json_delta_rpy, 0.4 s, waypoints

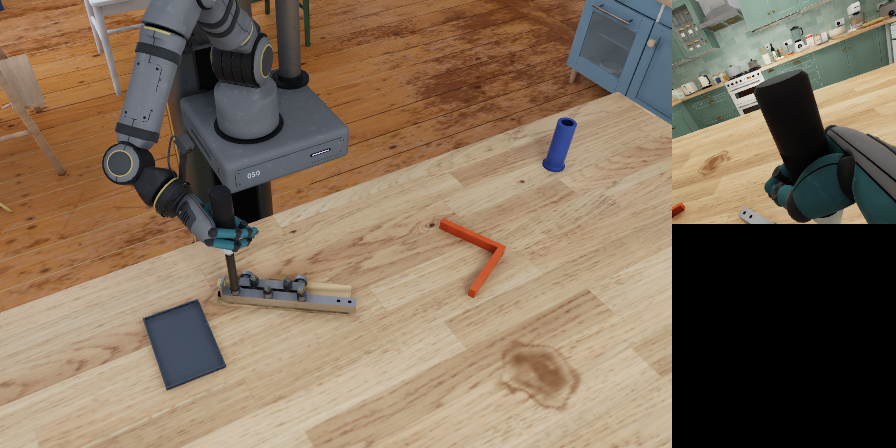R 463 -161 165, 28 86 -43, 94 -34 -5, 0, tips 12 39 101, 18 39 103, 4 37 102. Base. Camera 1116 -384 846, -62 36 -70, 49 87 1

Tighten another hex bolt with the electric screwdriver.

{"arm": {"position": {"x": 0.7, "y": 0.2, "z": 6.0}, "rotation": {"roll": 0.6, "pitch": 0.1, "yaw": 0.0}, "thumb": {"thumb_x": 10.0, "thumb_y": 23.0, "thumb_z": -13.0}, "index": {"index_x": -3.0, "index_y": -27.8, "index_z": -21.1}, "middle": {"middle_x": 0.2, "middle_y": -5.9, "middle_z": -3.8}}}
